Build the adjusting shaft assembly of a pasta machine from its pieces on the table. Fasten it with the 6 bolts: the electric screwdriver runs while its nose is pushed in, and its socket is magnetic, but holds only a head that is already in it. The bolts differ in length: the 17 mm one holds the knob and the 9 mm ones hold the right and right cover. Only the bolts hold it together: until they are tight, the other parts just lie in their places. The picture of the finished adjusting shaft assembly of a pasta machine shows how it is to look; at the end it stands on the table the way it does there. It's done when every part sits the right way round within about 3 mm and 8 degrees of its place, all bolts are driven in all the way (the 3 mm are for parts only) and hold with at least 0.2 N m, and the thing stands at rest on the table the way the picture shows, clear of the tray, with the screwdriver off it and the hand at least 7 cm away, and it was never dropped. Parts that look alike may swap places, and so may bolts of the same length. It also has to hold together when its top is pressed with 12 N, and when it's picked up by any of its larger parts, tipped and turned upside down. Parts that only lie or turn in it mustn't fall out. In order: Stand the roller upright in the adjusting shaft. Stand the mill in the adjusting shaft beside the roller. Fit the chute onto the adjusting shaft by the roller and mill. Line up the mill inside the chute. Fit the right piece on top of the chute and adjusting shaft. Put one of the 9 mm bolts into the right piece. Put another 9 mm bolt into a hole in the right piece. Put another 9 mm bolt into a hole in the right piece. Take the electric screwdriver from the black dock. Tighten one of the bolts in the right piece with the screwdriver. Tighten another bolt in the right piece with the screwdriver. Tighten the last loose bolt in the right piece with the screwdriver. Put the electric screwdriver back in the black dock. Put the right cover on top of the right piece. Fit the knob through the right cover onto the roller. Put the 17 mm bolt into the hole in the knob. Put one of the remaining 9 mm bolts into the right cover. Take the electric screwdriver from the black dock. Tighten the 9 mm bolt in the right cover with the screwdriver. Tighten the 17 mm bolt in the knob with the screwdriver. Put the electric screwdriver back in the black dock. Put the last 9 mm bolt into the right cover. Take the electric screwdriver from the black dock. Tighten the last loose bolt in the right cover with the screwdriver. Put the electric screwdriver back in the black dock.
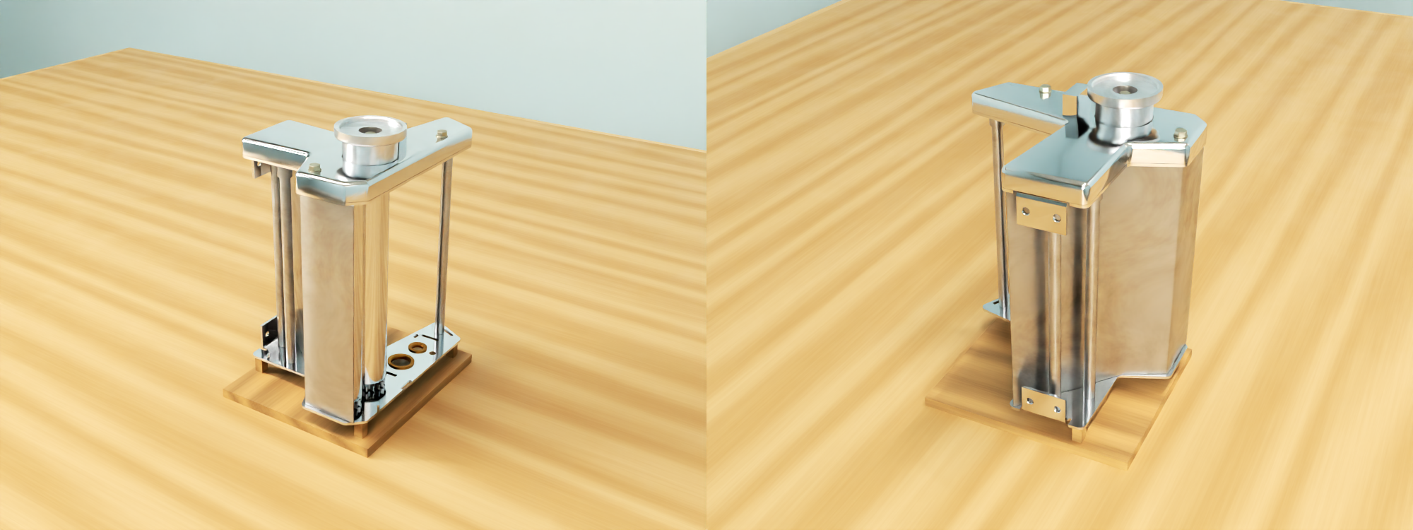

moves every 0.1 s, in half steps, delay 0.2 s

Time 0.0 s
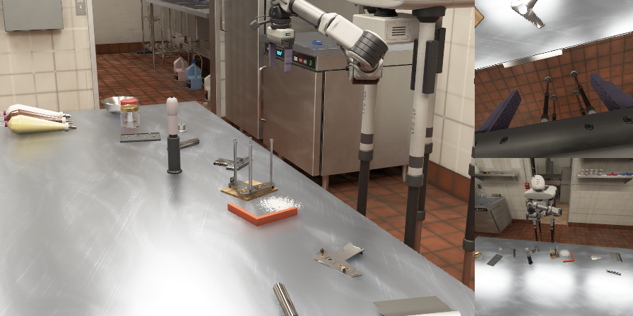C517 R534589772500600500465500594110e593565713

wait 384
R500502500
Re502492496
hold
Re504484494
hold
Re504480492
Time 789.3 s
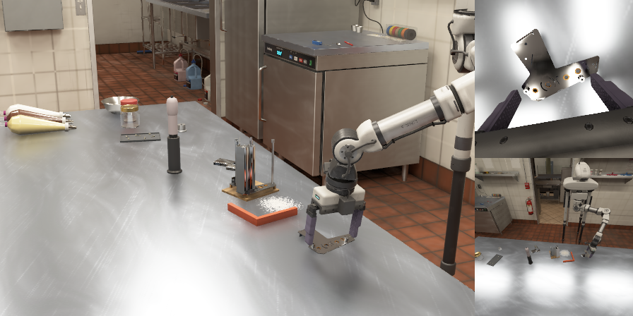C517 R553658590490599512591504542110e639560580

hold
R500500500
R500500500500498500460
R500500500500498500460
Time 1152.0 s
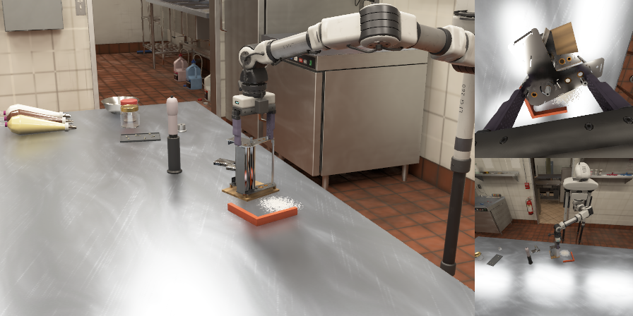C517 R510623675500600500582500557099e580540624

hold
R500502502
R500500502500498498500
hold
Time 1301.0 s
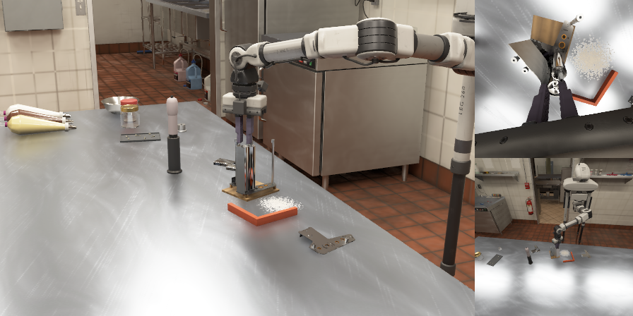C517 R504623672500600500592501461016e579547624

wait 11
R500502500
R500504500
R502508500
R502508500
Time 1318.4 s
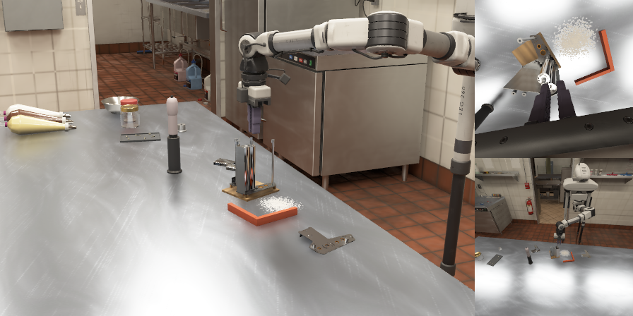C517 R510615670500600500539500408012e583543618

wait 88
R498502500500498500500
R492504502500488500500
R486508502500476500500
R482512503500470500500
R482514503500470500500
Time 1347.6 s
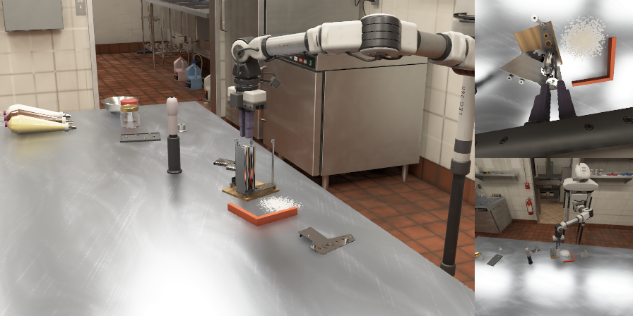C517 R505617670499600500559500419012e580544622

R516494497500524500500
R510496498500514500500
hold
hold
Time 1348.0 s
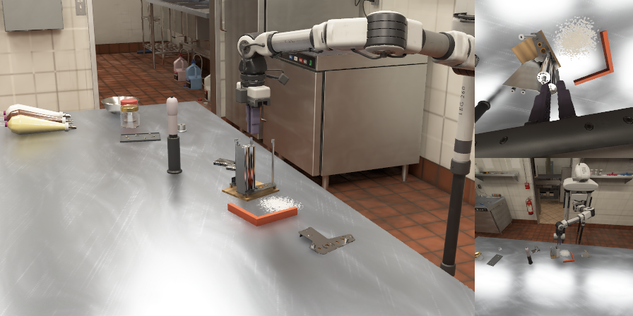C517 R510615670500600500541500409012e583543618

hold
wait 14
R500500500500502500500
hold
hold
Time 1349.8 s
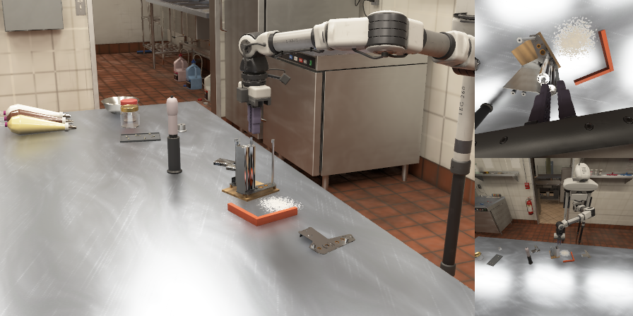C517 R510615670500600500539500408012e583543618

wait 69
R500500500500500500497
R500500504
R498502510500500500494
R499502516
R499504516500500500495
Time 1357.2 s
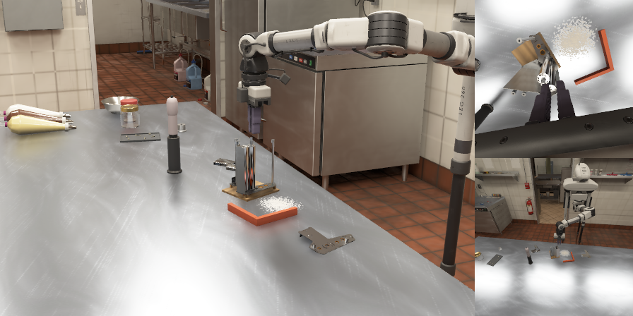C517 R510615670500600500538500408008e583543618

R498506514
R498508514
R498510512
R498514506
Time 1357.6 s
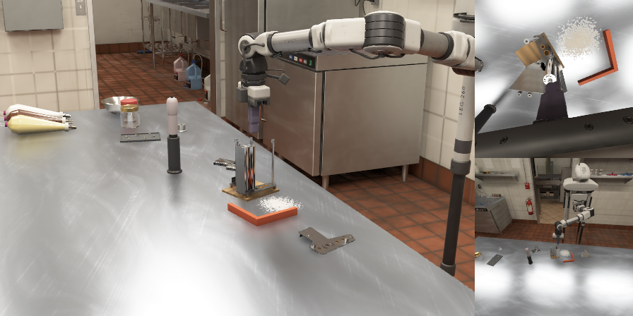C517 R510616673500600500538500408000e582543620

R500512500
R500506498
hold
hold
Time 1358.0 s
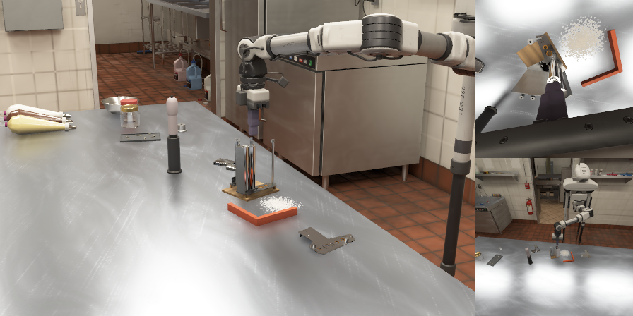C517 R510618675500600500538500408000e581545621

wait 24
R500502500
hold
R500504502
hold
hold
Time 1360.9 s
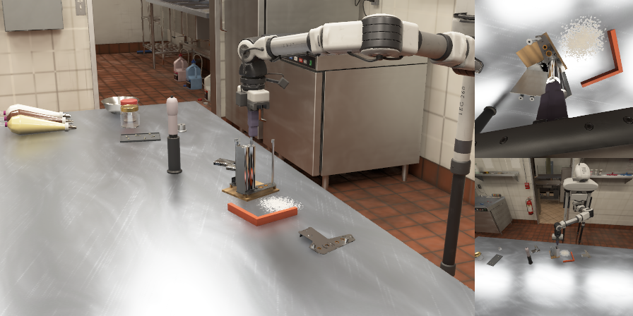C517 R509618674500600500538500408000e581545621

R502502500
hold
R502502500
R500502500
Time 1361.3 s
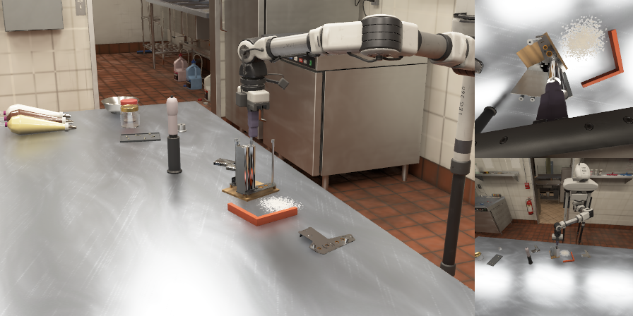C517 R510619675500600500538500408000e581545621

R500504500
R500500500
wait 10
R500502500
hold
hold
hold
hold
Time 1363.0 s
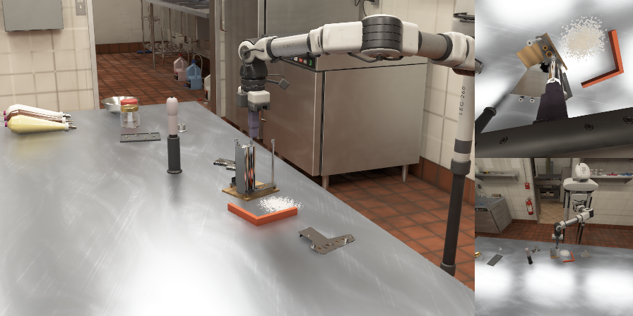C517 R510619675500600500538500408000e581545621

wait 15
R500500500
R500496500
R500494500
R500492500
hold
hold
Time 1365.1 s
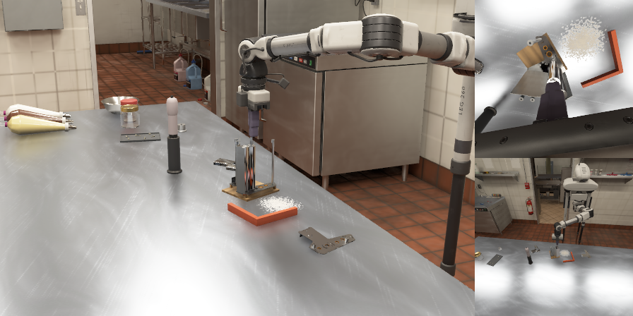C517 R510618675500600500538500408000e581545621

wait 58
R500498498500498500514
R500494488500498500508
R501488480502500500512
R503484476
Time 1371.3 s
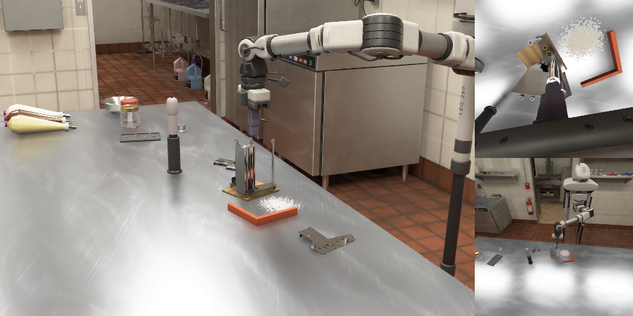C517 R510618674500600500539500408000e581544621

R501486480
R500492488
R500498496
hold
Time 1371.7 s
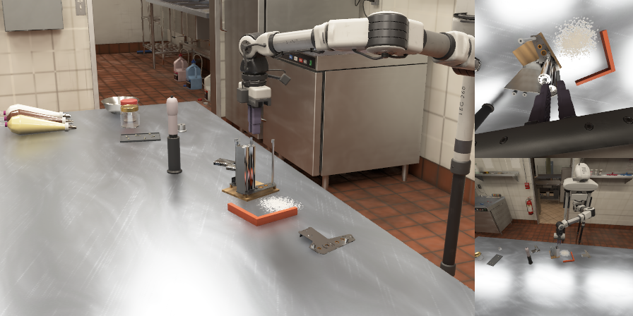C517 R510615670500600501539501408012e583543618

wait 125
R500500500500500500505
R506496490500498500500
R513494478500494500509
R524504453502484500500
R536518431504472500513
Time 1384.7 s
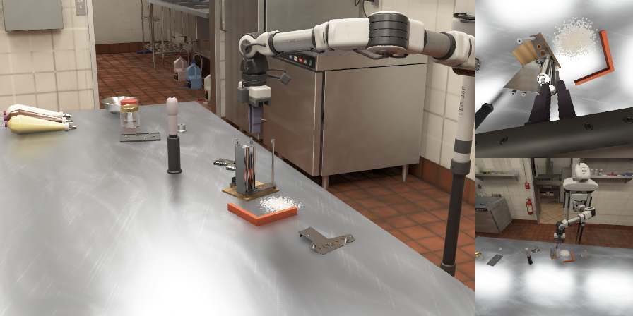C517 R511615669500600500539500408012e584543617

R545528416504462500500
R549532412504454500513
R549536412506448498500
R549538412508444498515
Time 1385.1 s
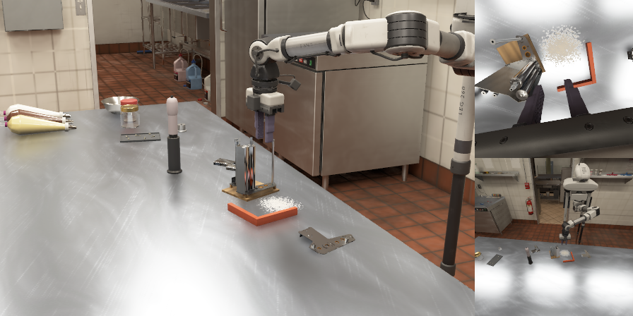C517 R518618656500600503556502417033e593542607

R547538412506440498500
R545538414506438500515
R547536416506438500500
R549534414508438498514
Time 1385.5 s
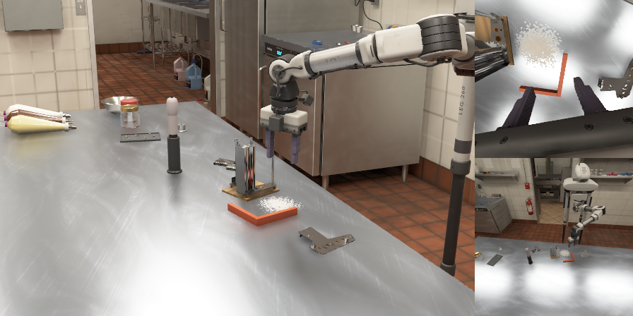C517 R528626637499600507585505447061e608543595

R551534414508438498500
R553536414506440500512
R553534414506446500500
R551532412506450500507
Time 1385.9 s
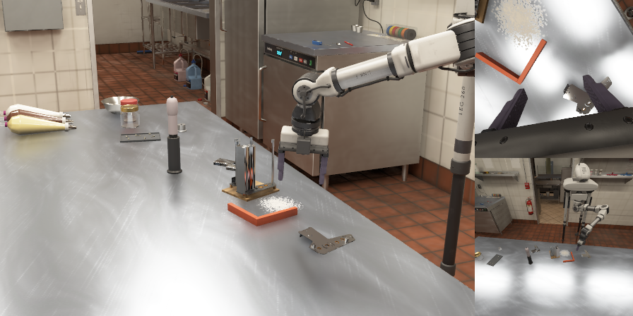C517 R539633618495599511599506492089e623544587

R545530414504456498500
R539528421504464498503
R532524437502474500500
R523518457500484500500
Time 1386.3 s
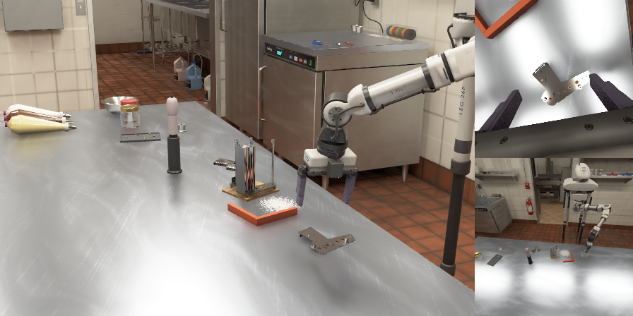C517 R550640600491599512595505530107e637546582

R513510478500492500500
hold
hold
hold
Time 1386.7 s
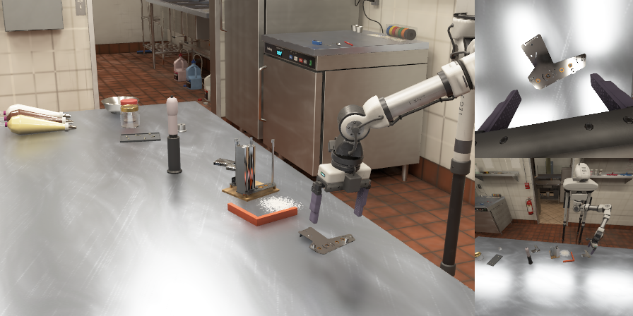C517 R555644590489599512590505543110e643548581

hold
hold
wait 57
R500504500
R496516500
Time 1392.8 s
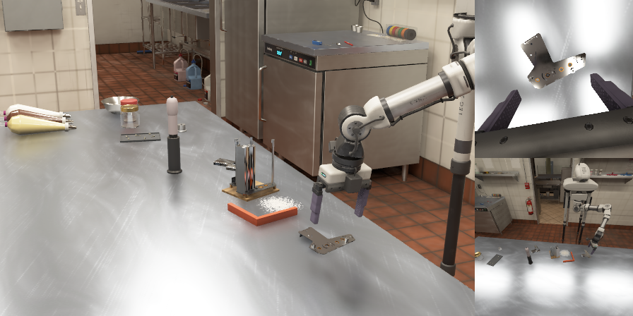C517 R555644590489599512590505543110e643548581

R492528500
R492538500500500498500
R492540500
R492538500
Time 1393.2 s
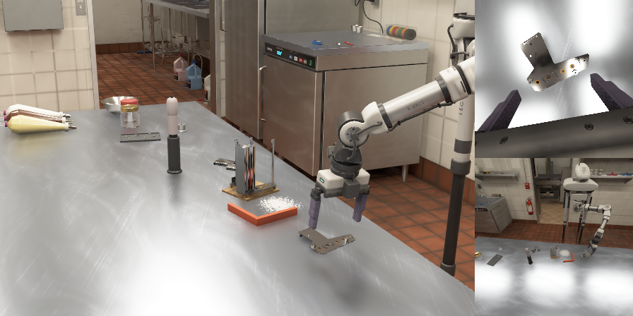C517 R554648590490599512590504543110e642550581

R496532500
R498528502
R496524504
R496522504
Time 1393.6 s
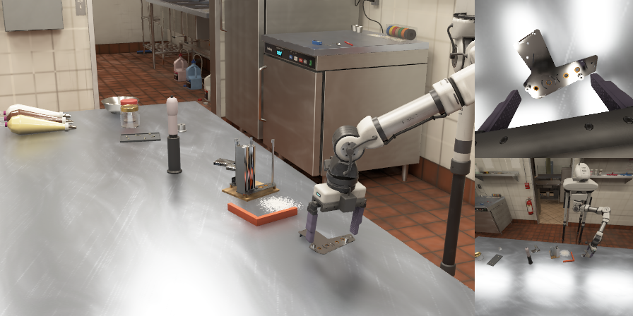C517 R553656590490599512590504543110e638555581

R498518502
R500510500
hold
hold
